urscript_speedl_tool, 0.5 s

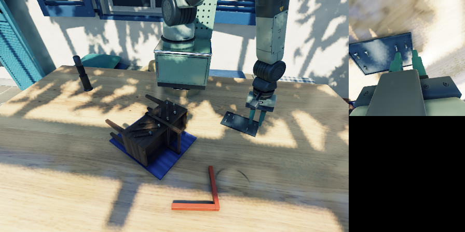R 342 464 497, 10 99 -10, 87 -14 -48, 25. Camera 502, 1 66 75, 100 -1 0

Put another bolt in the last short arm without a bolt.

speedl(in_tool([0.007, 0.003, 0.011, 0.00, 0.02, -0.02]), a=5)
rq_move(184)
